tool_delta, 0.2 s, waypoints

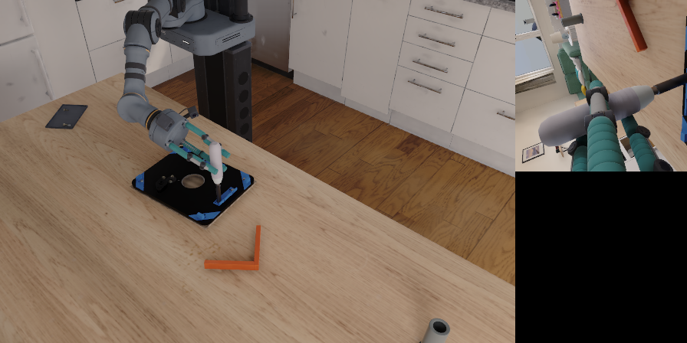R -101 736 917, 81 27 -52, -46 83 -30, 45. Base. Camera 1651, 0 64 77, 100 0 0

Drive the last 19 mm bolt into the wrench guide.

R498504501499499500486 B500500500
